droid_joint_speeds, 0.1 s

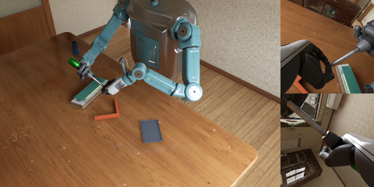R joints 43 20 -43 94 -11 6 10, 620 10 248, 89 42 -18, -13 61 78, 0, tips 35 64 103, 20 38 67, 6 38 66. L joints 37 35 -35 123 39 -66 101, 506 68 168, 9 -86 -50, -89 -29 35, 0, tips 18 -39 106, 20 -51 108, 7 -45 63. Torso joints 256. Base. Camera 1092 1010 1044, -51 -57 -64, -74 67 -1

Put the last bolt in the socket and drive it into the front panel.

[0.00, 0.00, 0.00, 0.00, 0.00, 0.00, 0.00, 1.00, 0.000, 0.000, 0.000, 0.000, 0.000, 0.000, 0.000, 0.000, 0.000, -0.02, 0.01, 0.00, -0.02, 0.00, 0.03, -0.02, 1.00, 0.000, 0.000, 0.000, 0.000, 0.000, 0.000, 0.000, 0.000, 0.000, 0.000, 0.000, 0.000, 0.00]
